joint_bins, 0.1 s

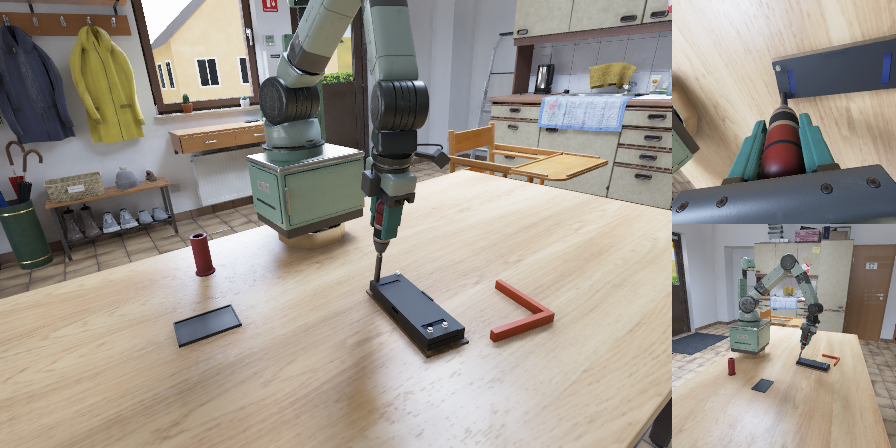R joints -11 41 -23 111 22 48 77, 399 -68 928, -24 6 -97, 95 -21 -25, 35. Camera 888 -490 1195, -78 50 -37, 56 82 -6

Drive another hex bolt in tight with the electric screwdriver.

131 140 128 108 125 150 131 0
